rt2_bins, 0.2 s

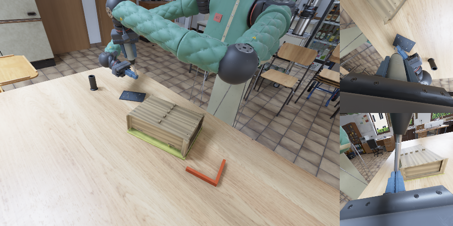R 674 -79 165, -46 87 -19, 88 47 0, 2. L 707 -52 302, -26 -15 -95, 85 -50 -16, 37. Base. Camera 1028 725 621, -48 -61 -63, -83 55 9

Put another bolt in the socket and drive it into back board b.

0 127 128 128 128 128 128 255 127 127 127 128 128 128 193 128 128 128
